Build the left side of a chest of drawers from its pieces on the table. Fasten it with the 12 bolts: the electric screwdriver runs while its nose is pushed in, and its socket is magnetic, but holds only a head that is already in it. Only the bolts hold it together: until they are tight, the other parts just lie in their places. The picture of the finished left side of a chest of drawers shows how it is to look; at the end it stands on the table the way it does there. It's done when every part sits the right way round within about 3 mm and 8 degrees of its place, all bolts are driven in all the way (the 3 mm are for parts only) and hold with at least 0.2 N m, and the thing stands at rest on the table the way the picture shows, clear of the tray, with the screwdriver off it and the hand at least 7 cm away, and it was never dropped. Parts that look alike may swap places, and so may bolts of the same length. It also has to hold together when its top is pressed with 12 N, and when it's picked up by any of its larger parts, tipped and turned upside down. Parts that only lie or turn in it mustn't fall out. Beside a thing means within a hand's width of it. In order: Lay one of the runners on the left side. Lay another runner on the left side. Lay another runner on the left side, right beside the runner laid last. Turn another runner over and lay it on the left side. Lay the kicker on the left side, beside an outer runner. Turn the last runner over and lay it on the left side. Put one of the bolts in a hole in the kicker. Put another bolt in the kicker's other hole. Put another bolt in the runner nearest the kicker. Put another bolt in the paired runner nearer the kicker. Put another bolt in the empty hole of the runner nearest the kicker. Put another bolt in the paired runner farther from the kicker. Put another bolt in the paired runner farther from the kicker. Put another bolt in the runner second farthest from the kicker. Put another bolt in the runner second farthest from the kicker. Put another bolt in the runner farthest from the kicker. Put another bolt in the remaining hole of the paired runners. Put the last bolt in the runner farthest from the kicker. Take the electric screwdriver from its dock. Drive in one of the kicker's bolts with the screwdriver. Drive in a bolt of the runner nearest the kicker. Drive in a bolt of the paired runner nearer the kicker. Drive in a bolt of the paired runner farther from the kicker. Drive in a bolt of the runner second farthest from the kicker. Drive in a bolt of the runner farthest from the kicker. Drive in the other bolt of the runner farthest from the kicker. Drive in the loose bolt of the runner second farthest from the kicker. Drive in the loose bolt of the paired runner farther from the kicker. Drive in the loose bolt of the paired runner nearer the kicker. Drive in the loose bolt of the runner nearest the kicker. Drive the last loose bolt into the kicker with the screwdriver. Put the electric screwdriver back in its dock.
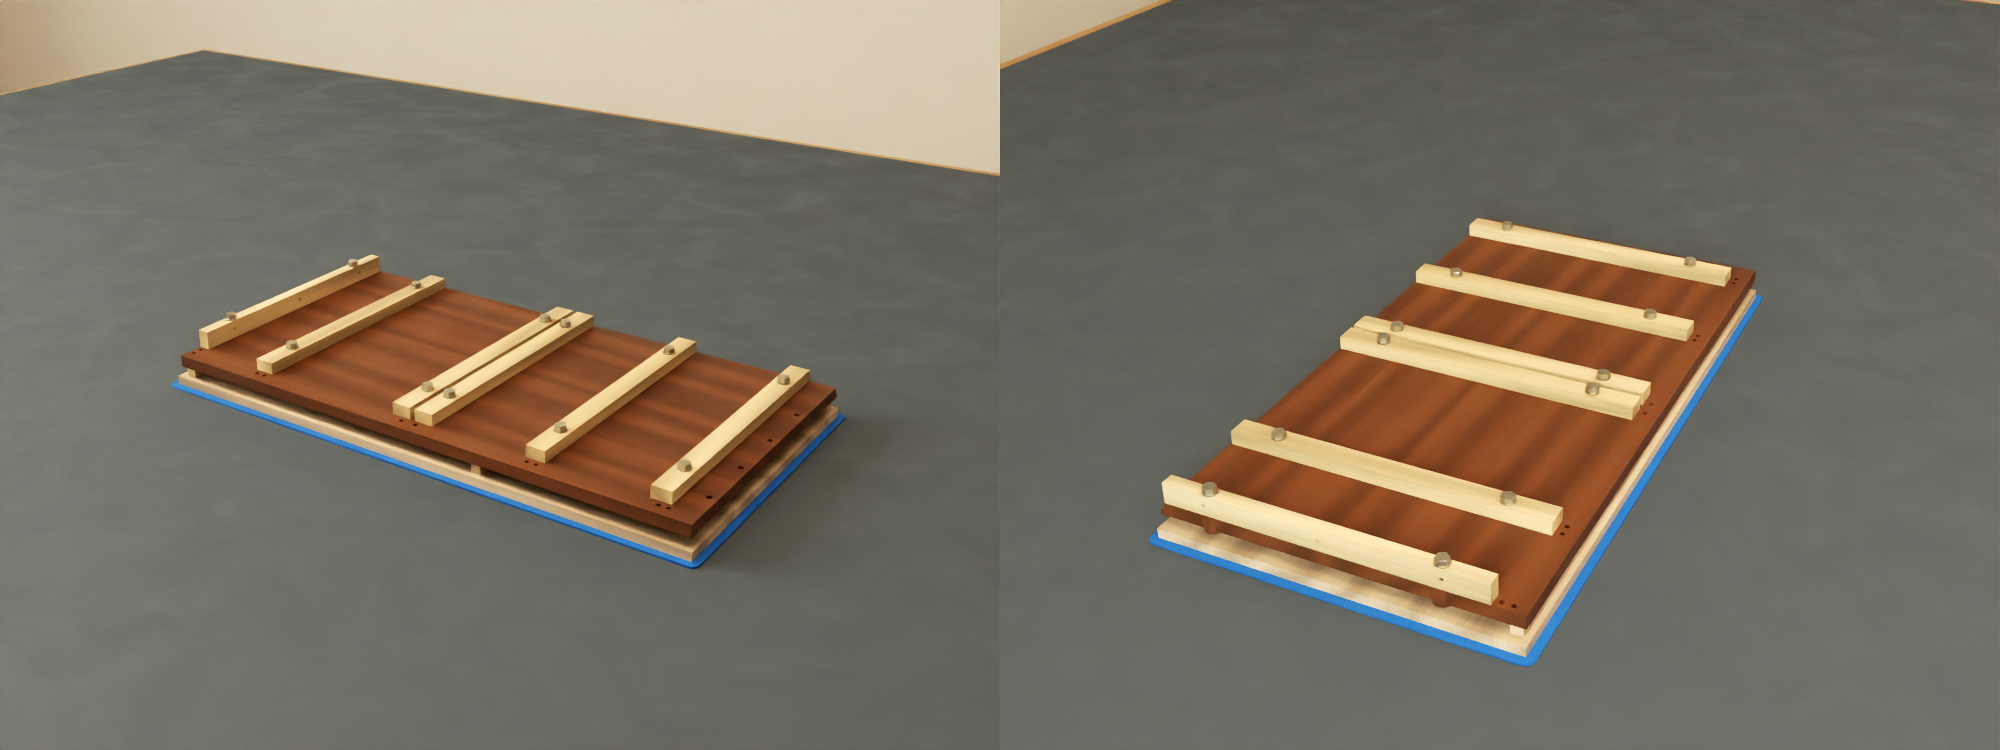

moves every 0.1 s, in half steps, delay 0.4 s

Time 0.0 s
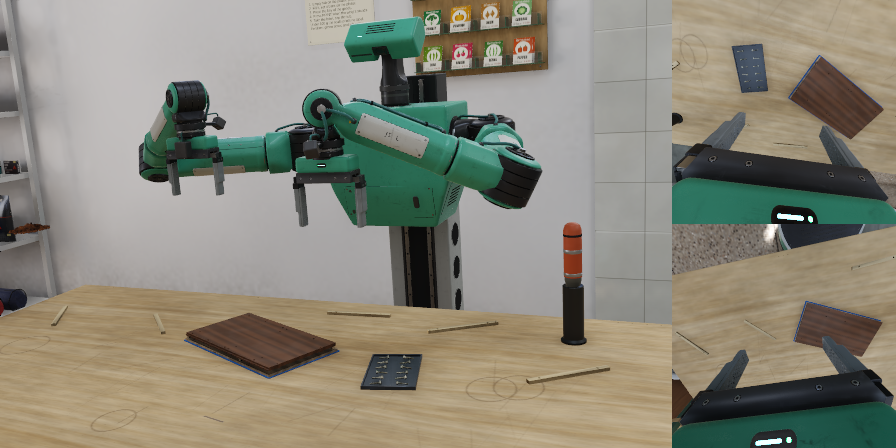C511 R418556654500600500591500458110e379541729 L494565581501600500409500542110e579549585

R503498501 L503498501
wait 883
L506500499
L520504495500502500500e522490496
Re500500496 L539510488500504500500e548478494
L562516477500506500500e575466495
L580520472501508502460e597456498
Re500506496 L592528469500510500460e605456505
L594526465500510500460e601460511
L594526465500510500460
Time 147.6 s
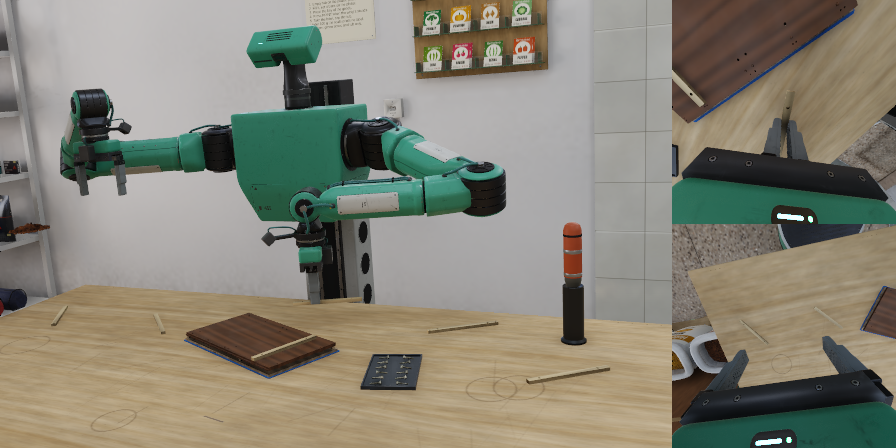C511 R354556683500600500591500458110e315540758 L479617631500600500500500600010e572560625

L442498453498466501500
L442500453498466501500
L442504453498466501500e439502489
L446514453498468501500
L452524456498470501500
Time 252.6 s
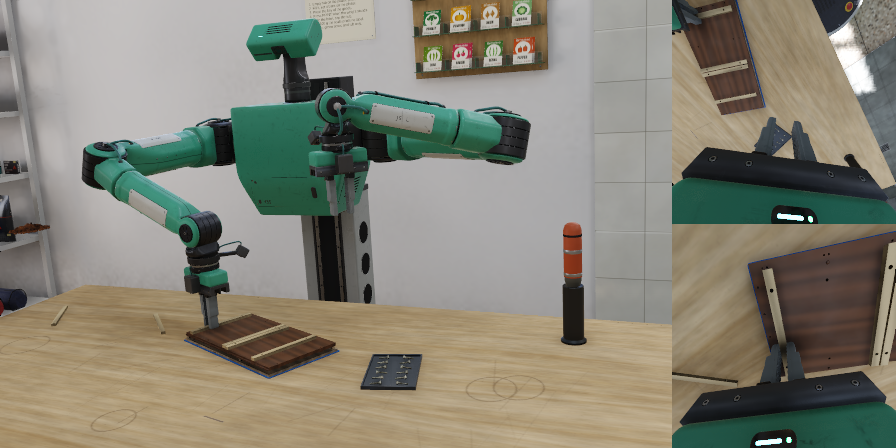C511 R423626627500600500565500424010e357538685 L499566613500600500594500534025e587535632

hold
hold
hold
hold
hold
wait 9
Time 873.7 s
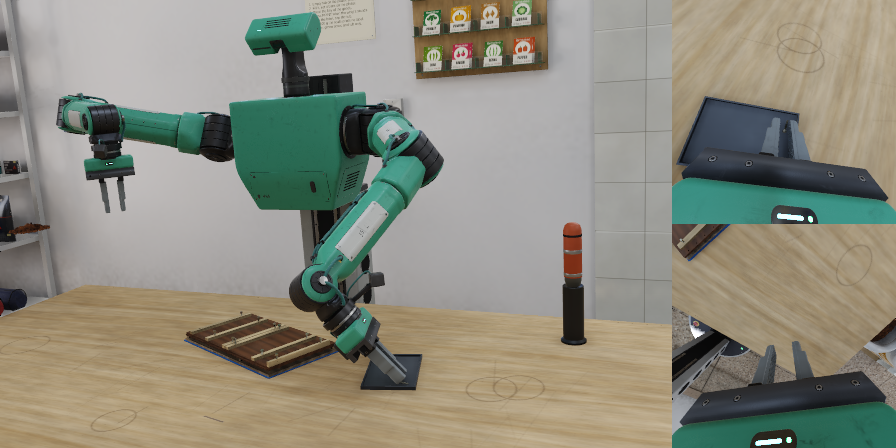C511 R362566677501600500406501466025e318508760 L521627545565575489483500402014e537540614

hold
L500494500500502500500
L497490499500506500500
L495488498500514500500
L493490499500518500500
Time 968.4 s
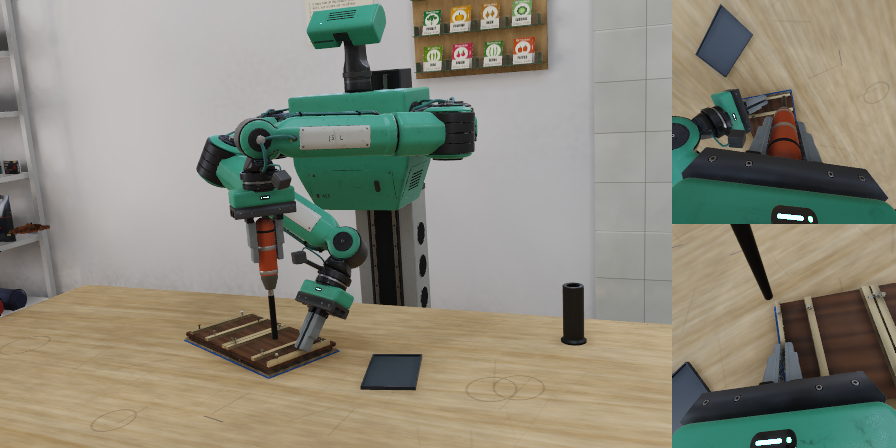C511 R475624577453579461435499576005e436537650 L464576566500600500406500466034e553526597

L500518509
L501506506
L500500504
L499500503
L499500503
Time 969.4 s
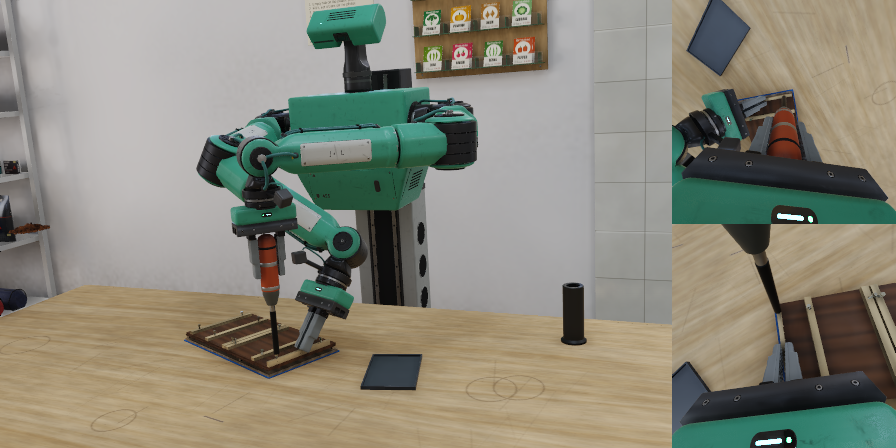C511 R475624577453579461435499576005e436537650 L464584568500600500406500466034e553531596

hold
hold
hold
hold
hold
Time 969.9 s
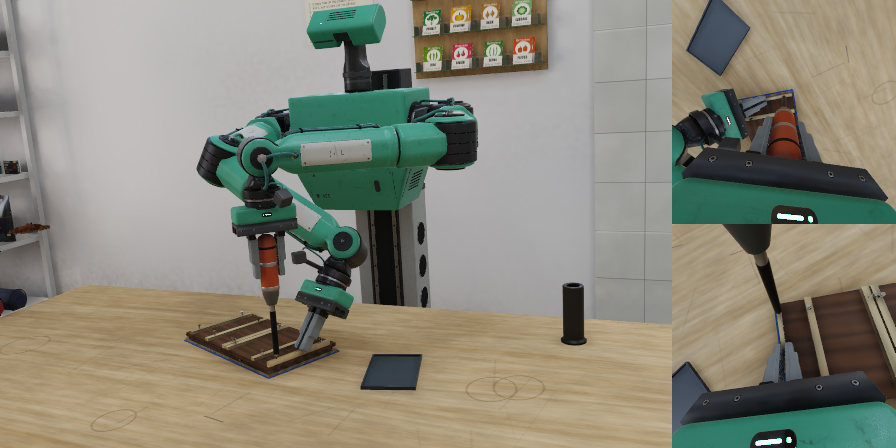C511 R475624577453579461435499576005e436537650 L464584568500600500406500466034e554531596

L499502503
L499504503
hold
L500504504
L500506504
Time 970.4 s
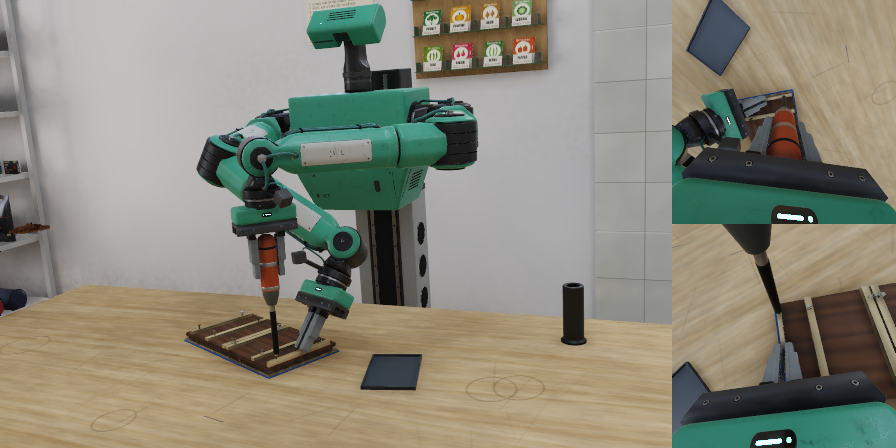C511 R475624577453579461435499576005e436537650 L464584568499600500406500466034e554531596

hold
L501506502
hold
hold
L500506504
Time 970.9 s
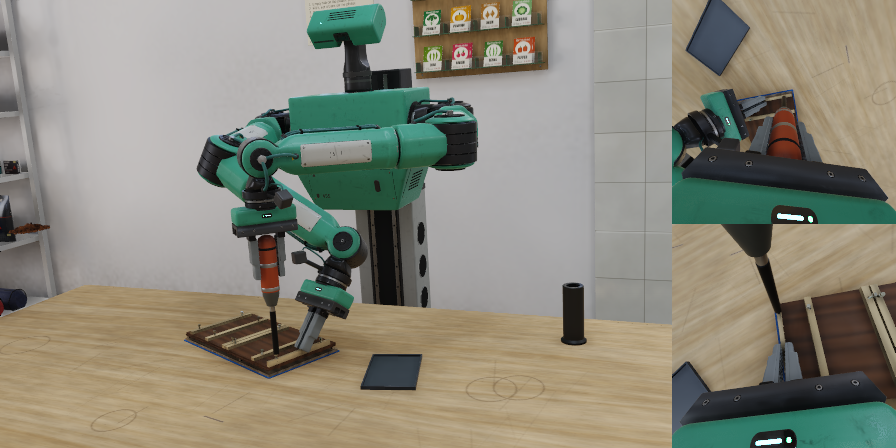C511 R475624577453579461435499576005e436537650 L464584568500600500406499466034e554531596

hold
hold
L499506503
hold
hold
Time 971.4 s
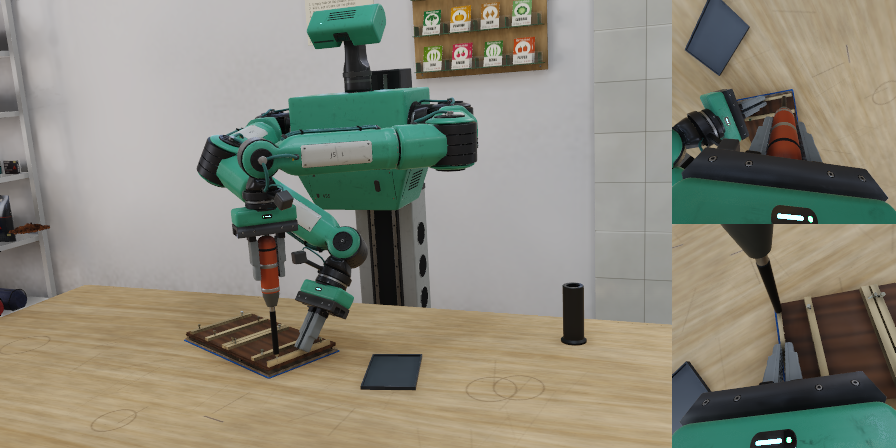C511 R475624577453579461435499576005e436537650 L464585568499600500406499466034e554531596

L501508502
hold
L500506504
hold
hold
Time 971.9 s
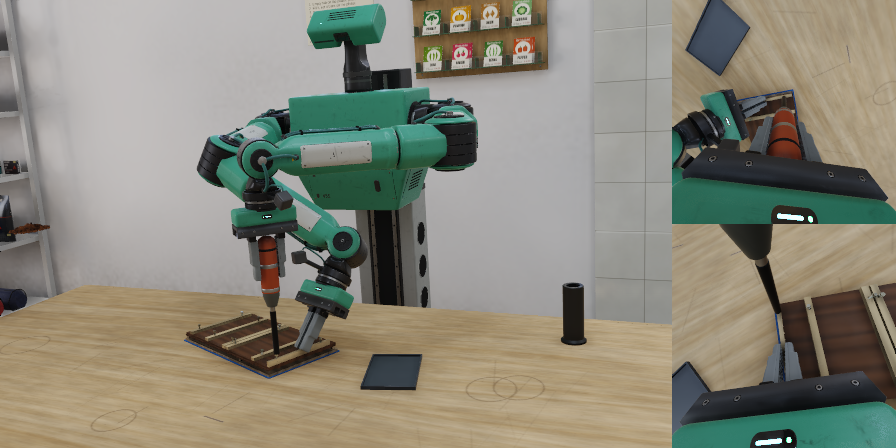C511 R475624577453579461435499576005e436537650 L464585568500600500406500466034e553531596

hold
hold
hold
L502508504
hold
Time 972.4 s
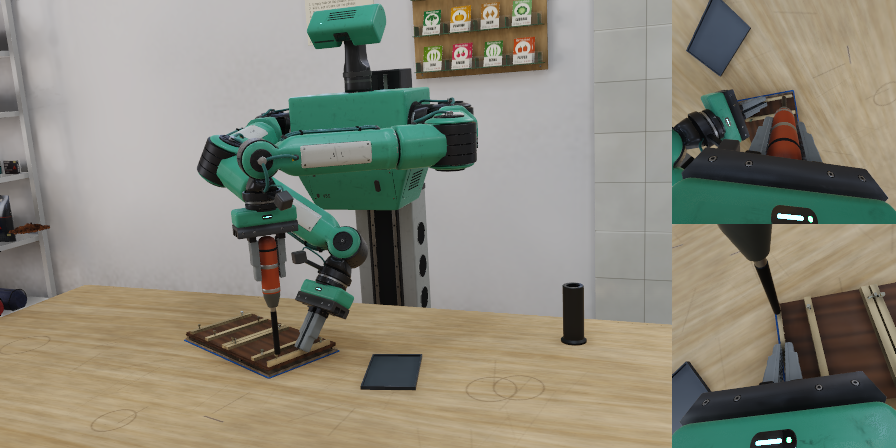C511 R475624577453579461435499576005e436537650 L464585568500600500406500466034e553531596

hold
hold
hold
L498506505
hold
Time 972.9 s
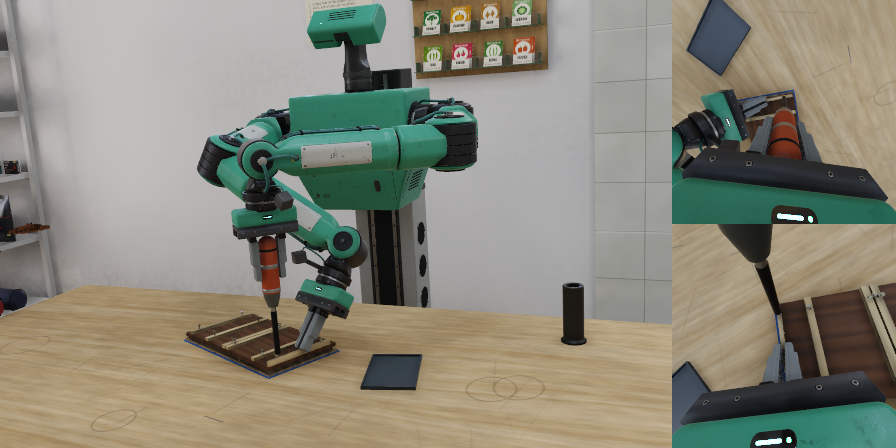C511 R475624577453579461435499576005e436537650 L465585568500600500406500466034e553531596

hold
hold
hold
hold
hold
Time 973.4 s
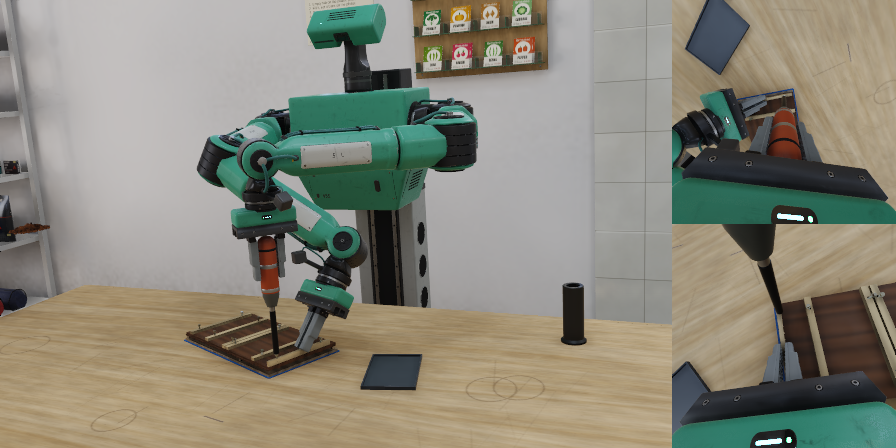C511 R475624577453579461435499576005e436537650 L464585568499600501406500466034e553532596

hold
Le460684528
hold
hold
hold
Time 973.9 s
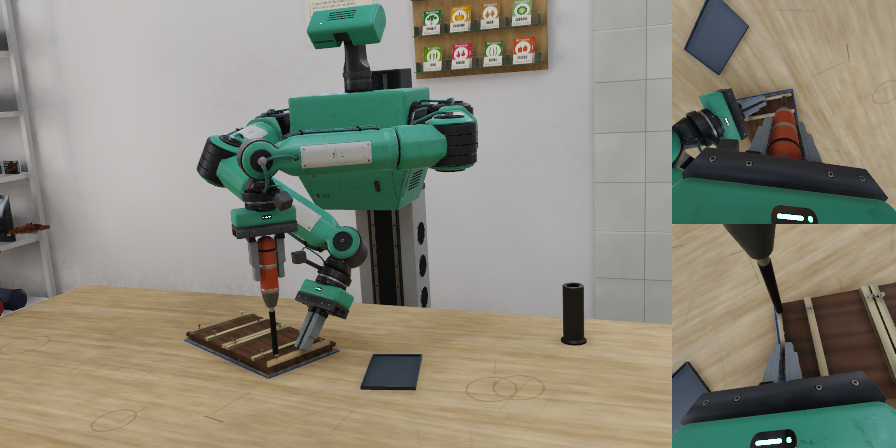C511 R475624577453579461435499576005e436537650 L464585568499600501406500466034e553531596

hold
L499506503
hold
L501506502
hold
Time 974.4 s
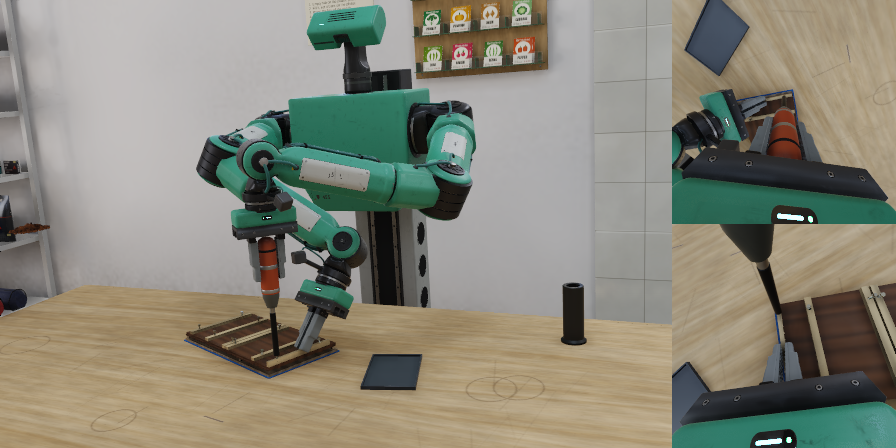C511 R475624577453579461435499576005e435537650 L464585568499600500406499466034e549554599

L502506504
L500506504
hold
L497506504
L496506502
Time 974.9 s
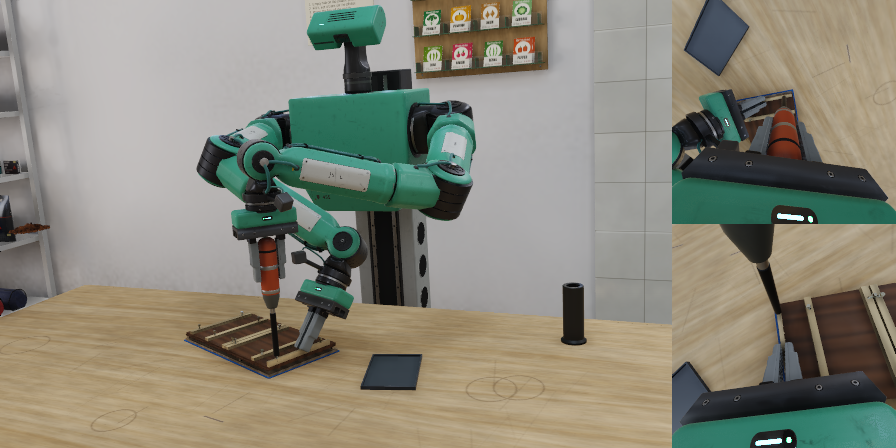C511 R475624577453579461435499576005e436537650 L464585568499600500406499466034e549554600

L498506501
L500506500
L502506499
hold
L504506503
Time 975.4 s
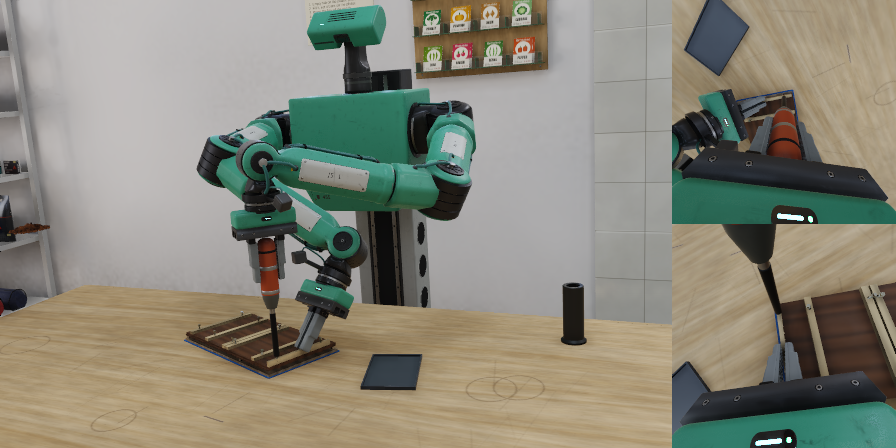C511 R475624577453579461435499576005e436537650 L464586568500600500406500466034e549554600

hold
L502506504
L500506504
L498506505
L497506504
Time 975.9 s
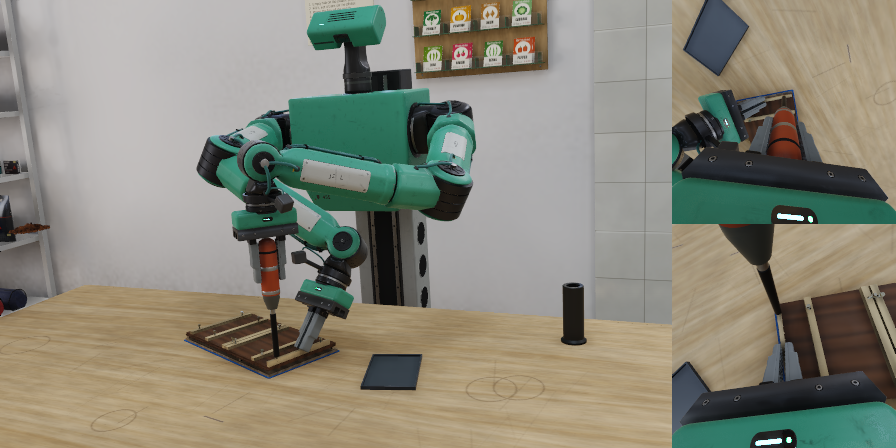C511 R475624577453579461435499576005e435537650 L464586568499600501406499466034e549555600

hold
L498506501
hold
L500504500
L501506502
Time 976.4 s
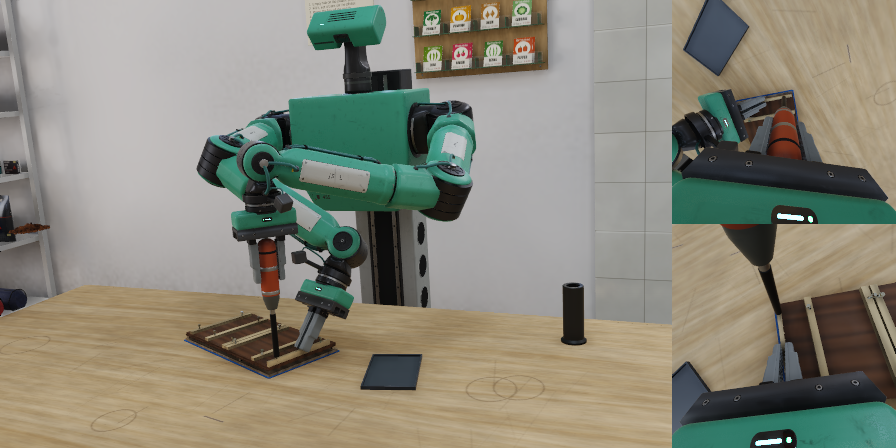C511 R475624577453579461435499576005e436537650 L464586568500600500406500466034e549555600

hold
hold
hold
hold
hold
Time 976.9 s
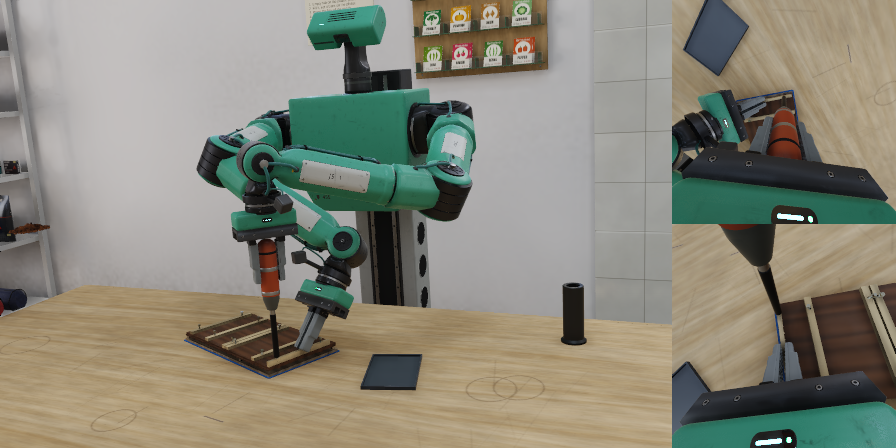C511 R475624577453579461435499576005e436537650 L464586568499600500406500466034e549555600

hold
hold
hold
Le444598545
hold
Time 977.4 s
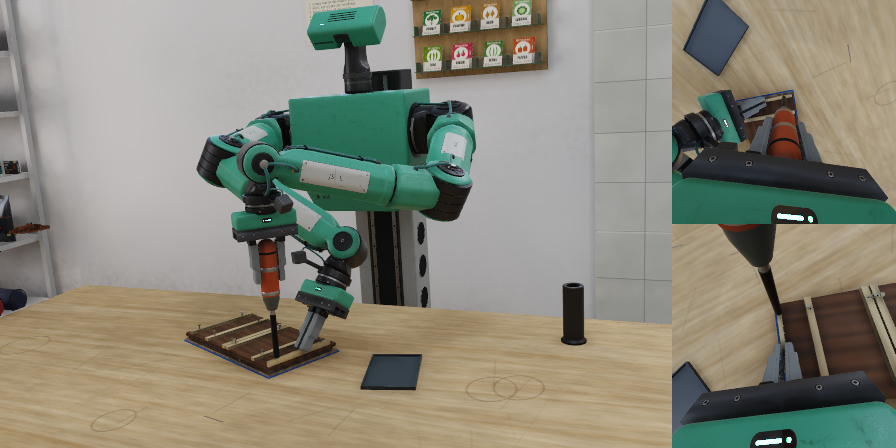C511 R475624577453579461435499576005e436537650 L464586568500600500406500466034e549555600

hold
hold
hold
L499506503
L499506503
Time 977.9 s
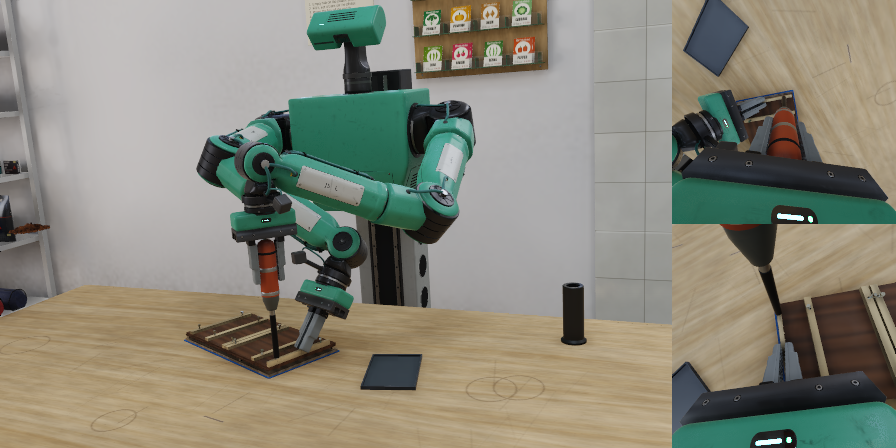C511 R475624577453579461435499576005e436537650 L464586568500600500406500467034e542566605

hold
hold
L499506503
hold
L499506503
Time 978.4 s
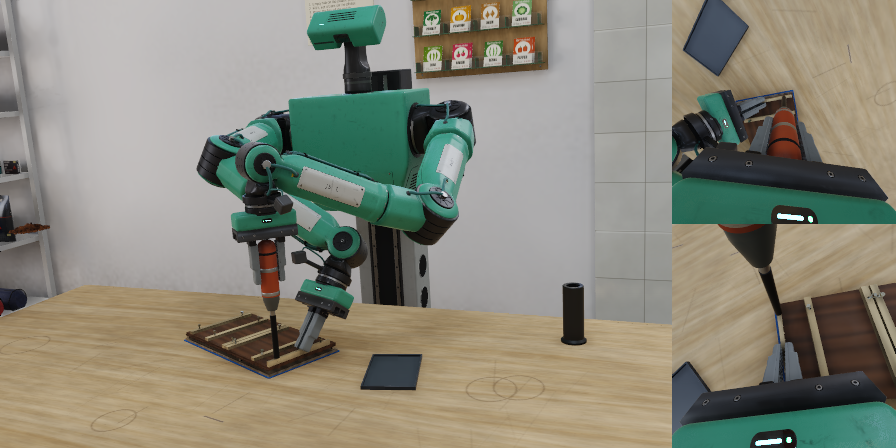C511 R475624577453579461435499576005e436537650 L464587568500600500406500466034e542567605

hold
hold
hold
hold
hold
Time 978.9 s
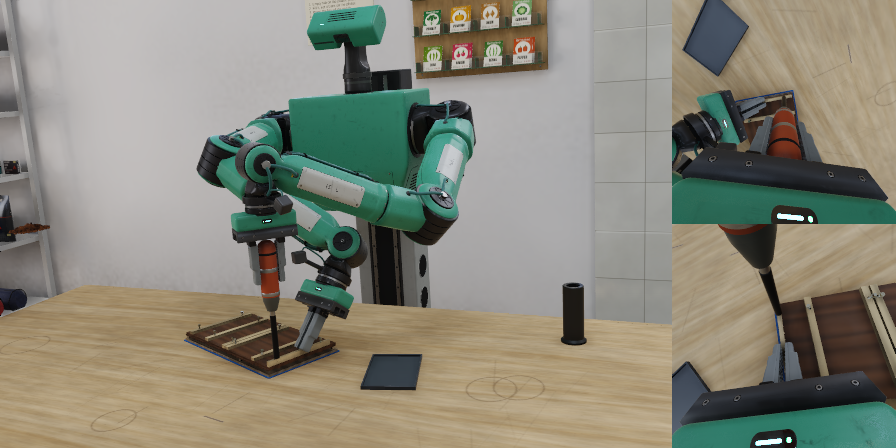C511 R475624577453579461435499576005e436537650 L464587568500600500406500466034e542567605

hold
hold
L500506504e486520513
hold
L499506503
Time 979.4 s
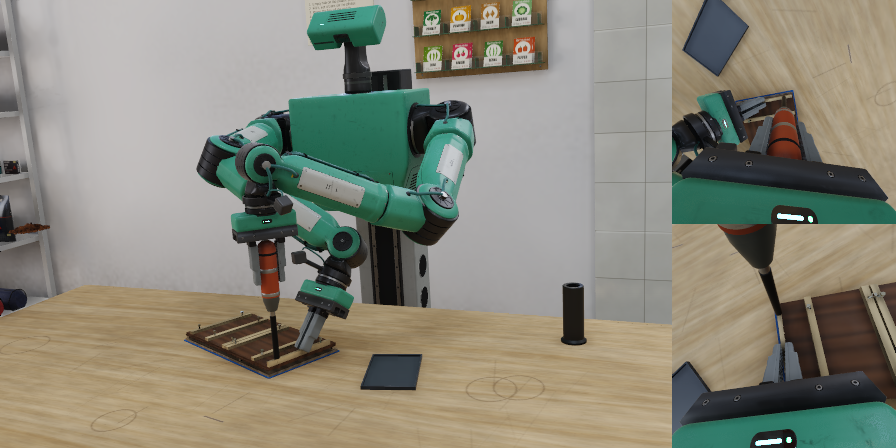C511 R475624577453579461435499576005e435537650 L464587568500600500406500466034e542567605

hold
hold
hold
hold
L499506503
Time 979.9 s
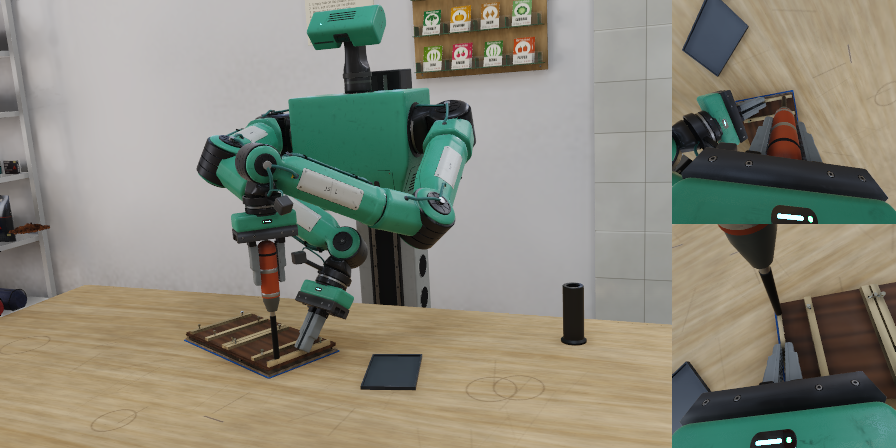C511 R475624577453579461435499576005e436537650 L464587568500600500406500466034e540569607

hold
hold
hold
hold
hold
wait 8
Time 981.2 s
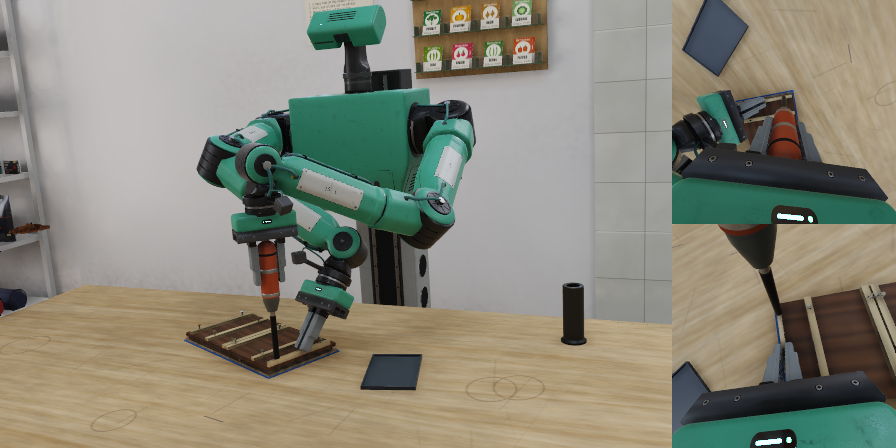C511 R475624577453579461435499576005e436537650 L464587568500600500406500467034e540569607

hold
hold
hold
hold
hold
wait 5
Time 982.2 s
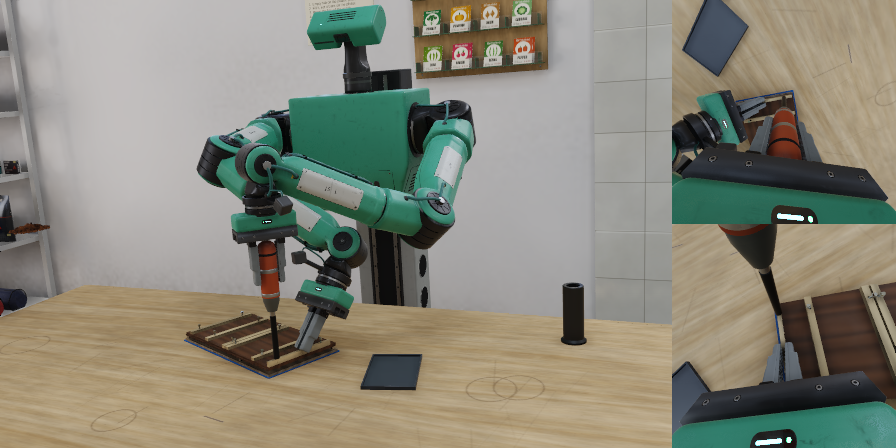C511 R475624577453579461435499576005e436537650 L464587568500600500406500467034e540569607

hold
hold
hold
hold
hold
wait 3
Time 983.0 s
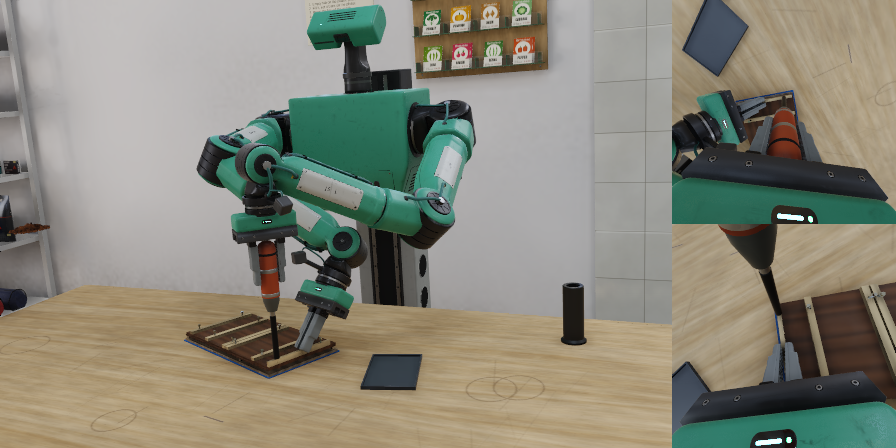C511 R475624577453579461435499576005e436537650 L464587568500600500406500467034e540569607

hold
L501506502
hold
hold
L499506503
hold
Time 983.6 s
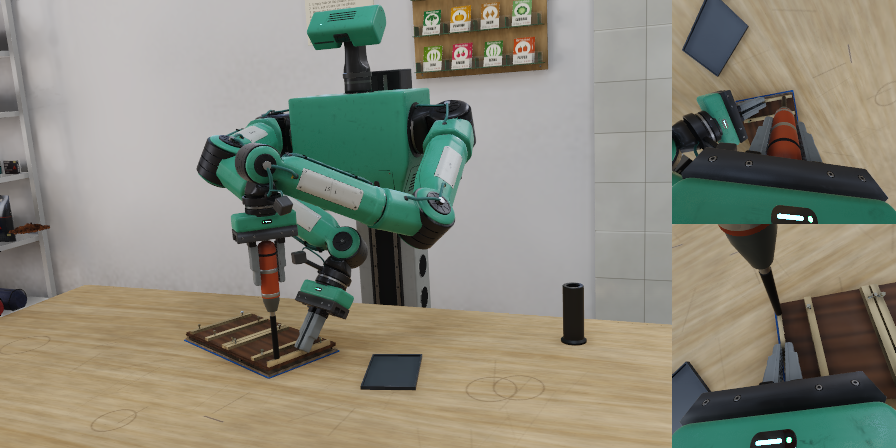C511 R475624577453579461435499576005e436537650 L464587568500600500406500467034e540569607

hold
hold
hold
hold
hold
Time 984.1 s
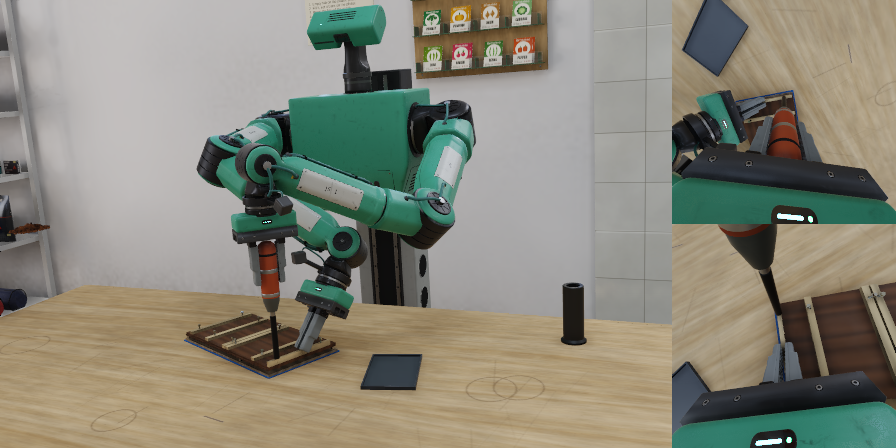C511 R475624577453579461435499576005e436537650 L464587568500600500406500467034e540569607

hold
hold
hold
hold
hold
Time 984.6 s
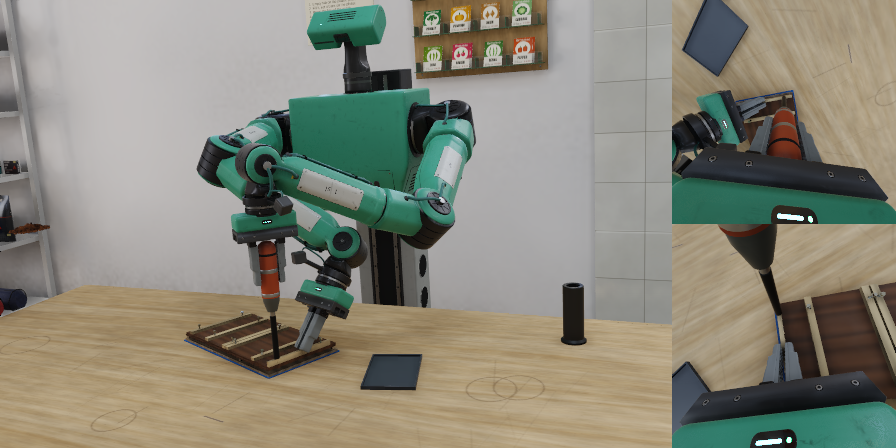C511 R475624577453579461435499576005e436537650 L464587568500600500406500467034e540569607

hold
hold
hold
hold
hold
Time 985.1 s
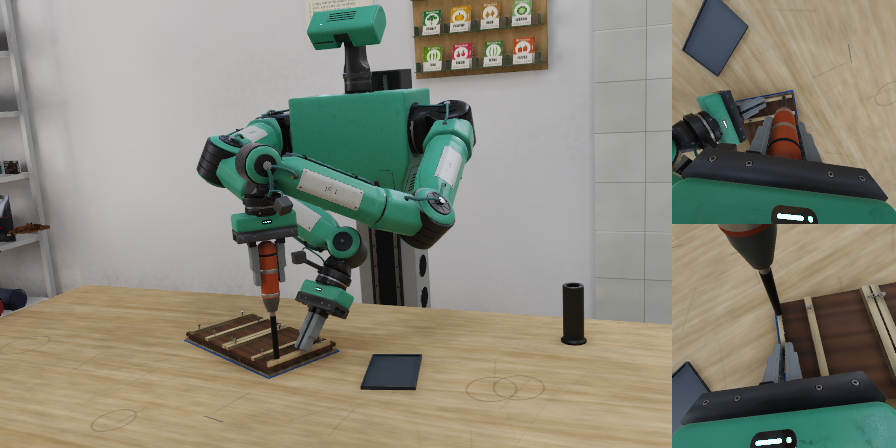C511 R475624577453579461435499576005e436537650 L464587568500600500406500467034e540569607

hold
hold
hold
hold
hold
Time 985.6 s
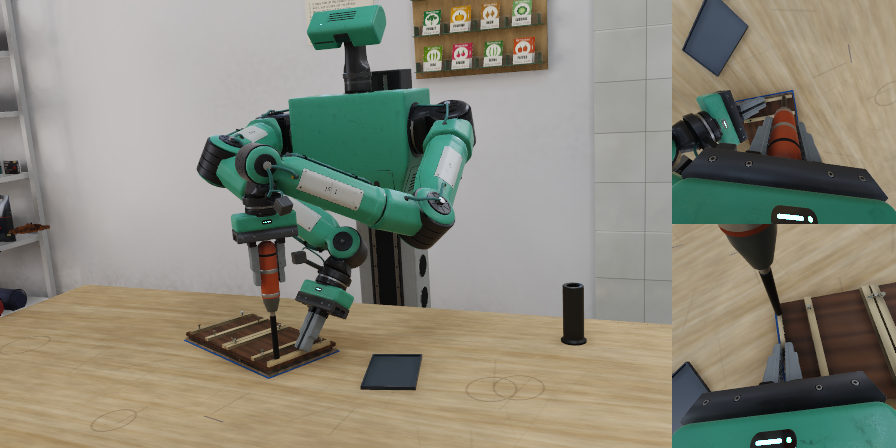C511 R475624577453579461435499576005e436537650 L464587568500600500406500467034e540569607

hold
hold
hold
hold
hold
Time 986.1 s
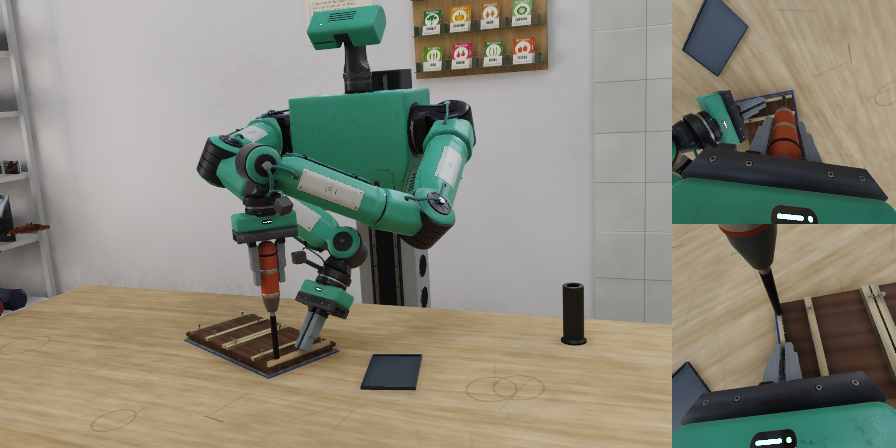C511 R475624577453579461435499576005e436537650 L464587568500600500406500467034e540569607

hold
hold
hold
hold
hold
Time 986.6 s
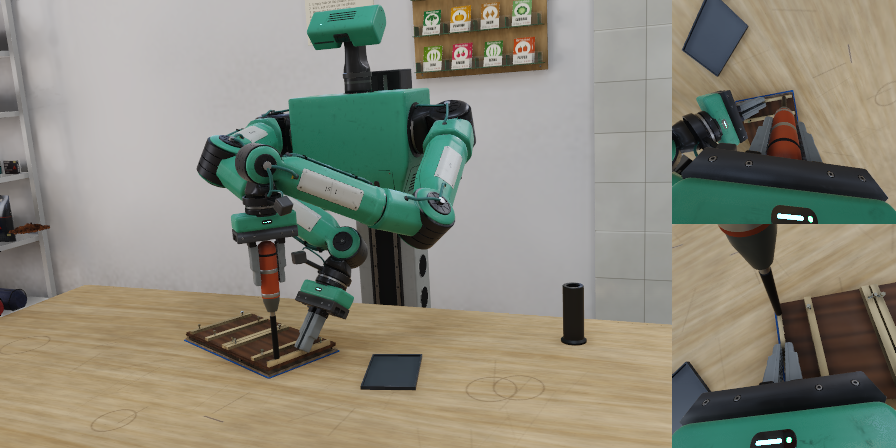C511 R475624577453579461435499576005e436537650 L464587568500600500406500467034e540569607

R499498503500500500515
R499498503500500500511
hold
hold
hold
hold
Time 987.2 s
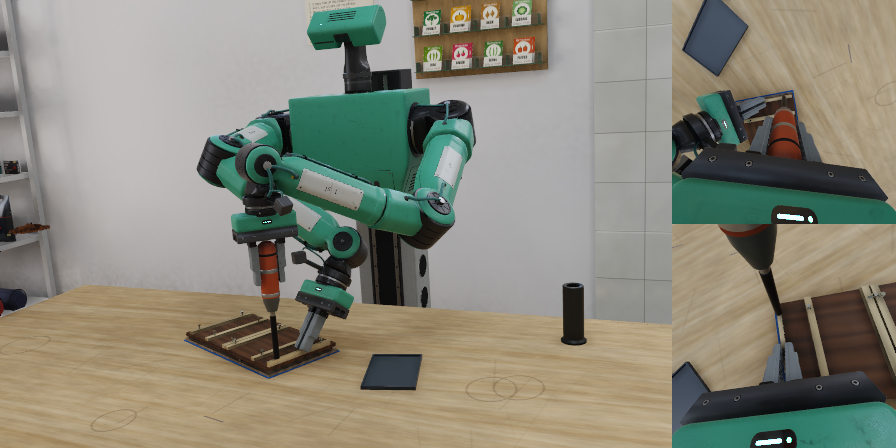C511 R475624577453579461435499576013e436537650 L464587568500600500406500467034e540569607

hold
hold
hold
hold
hold
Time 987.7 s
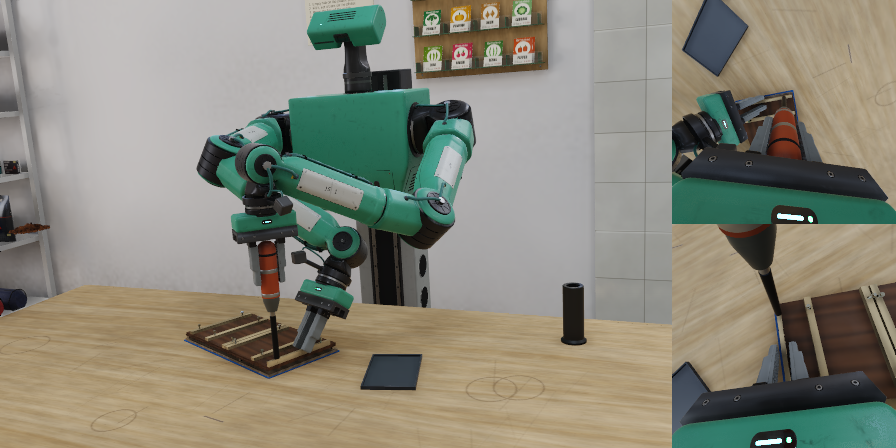C511 R475624577453579461435499576016e435537650 L464587568500600500406500467034e540569607

hold
hold
hold
hold
hold
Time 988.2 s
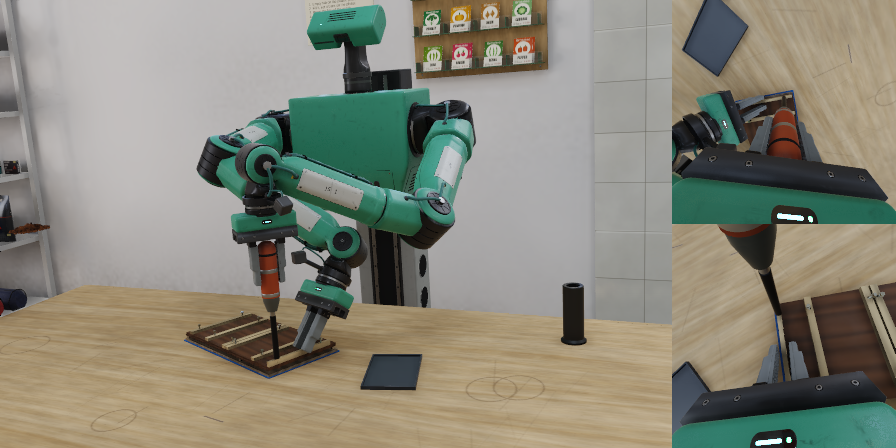C511 R475624577453579461435499576016e436537650 L464587568500600500406500467034e540569607

hold
hold
hold
hold
hold
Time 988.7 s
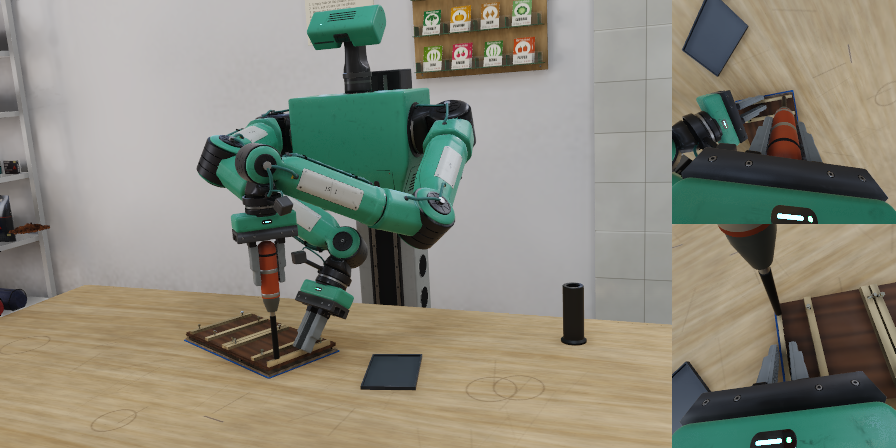C511 R475624577453579461435499576016e436537650 L464587568500600500406500467034e540569607

hold
hold
hold
hold
R501492502 L499500503
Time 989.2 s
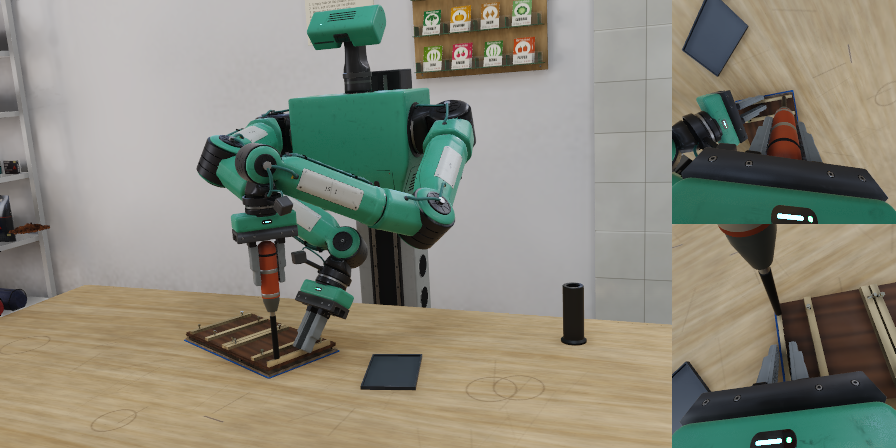C511 R475624577453579461435499576016e436537650 L464587568500600500406500467034e540569607

R499480503 L499488503e502486495
R497474504 L496470506e505470487
R495474509 L492452511e503456483
R491478518498500501484 L482444522e493450486
R485486523 L471456536e482460495
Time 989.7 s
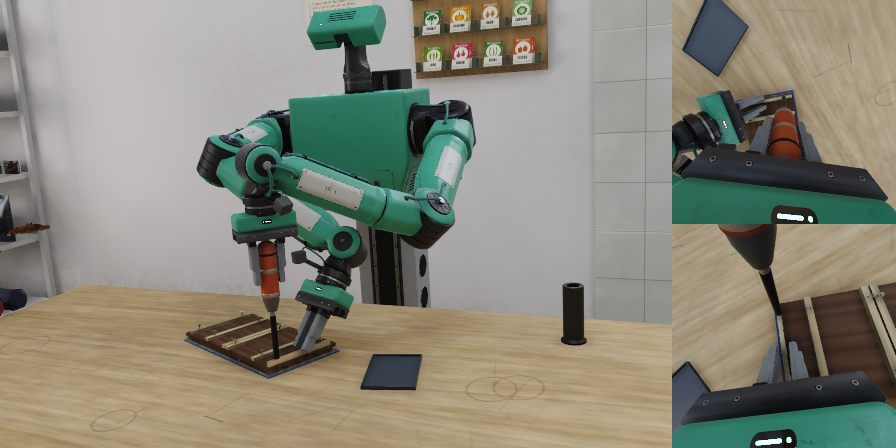C511 R475623577453579461435499576016e435537650 L464587568500600500406500467034e540569607

R481496525500500500500 L467474538e479474502
R479502526 L472488529e483482502
R480508527 L484496517
R482510527
R486512522
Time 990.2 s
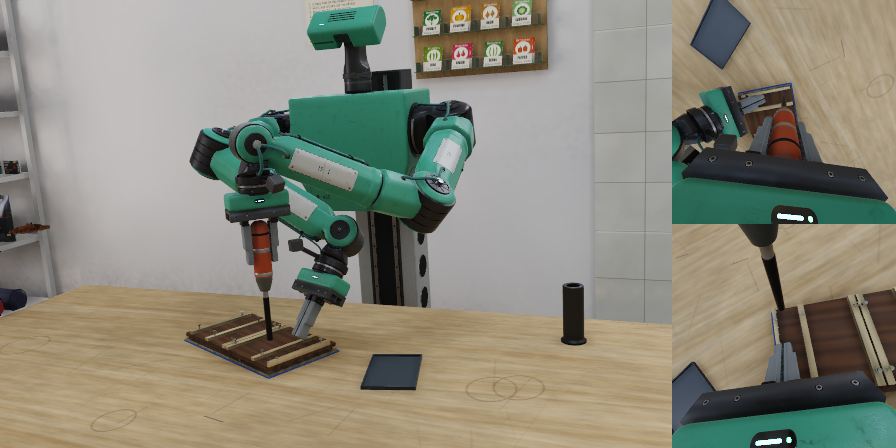C511 R473618580453579460435499576000e432532651 L460577572500600500406500466034e540559603

R491514513 L502496504
R495514507
R496508502
R498504501
R498504501
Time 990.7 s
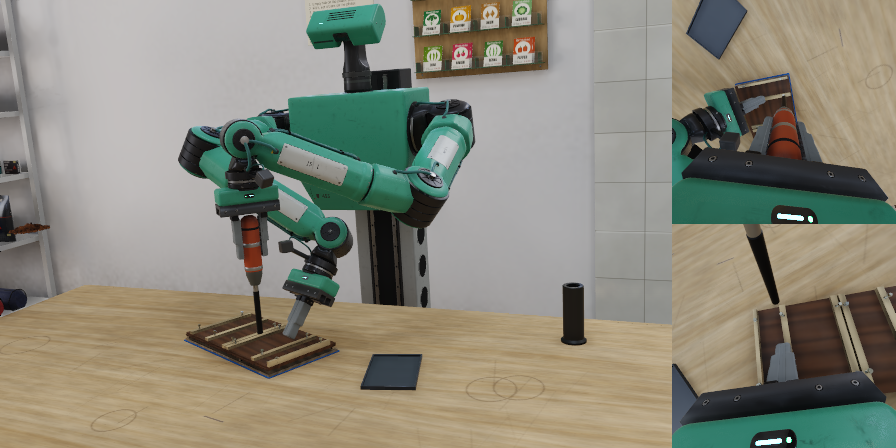C511 R468621587453579460435499576000e425532652 L456576576500600500406500466034e538557604

hold
hold
hold
hold
hold
